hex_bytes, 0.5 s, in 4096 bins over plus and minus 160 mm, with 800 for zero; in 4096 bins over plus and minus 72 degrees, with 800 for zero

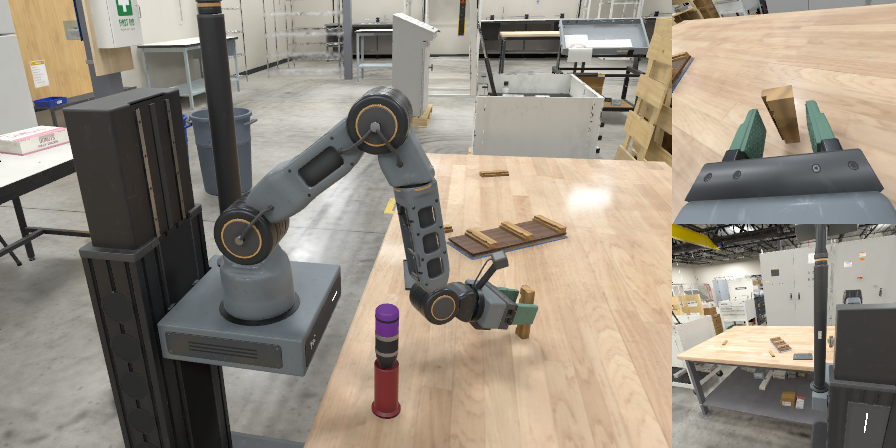R 339 548 888, 93 25 27, 28 0 -96, 51. Base. Camera 616, -1 38 92, 100 3 0

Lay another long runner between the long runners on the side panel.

7FA80280E800800800E21800800800
